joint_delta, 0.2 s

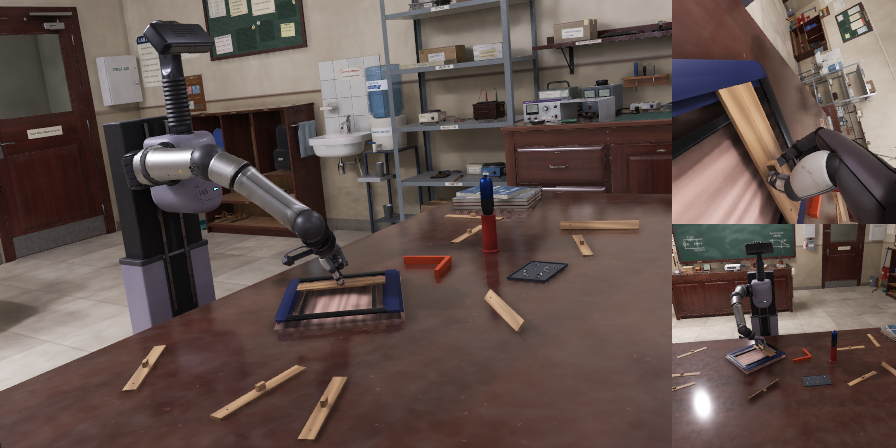R joints 99 7 20 49 25 -64 -145, 575 -23 39, 24 24 -94, -56 83 7, 2, tips 13 30 104, 13 52 106, 5 38 53, -8 36 47. Torso joints 730. Base. Camera 1625 -1333 526, -61 77 -20, 79 60 -11

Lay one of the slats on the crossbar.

R510503500510499500501508t500492501i499502500m500499507r500498505 B500500500
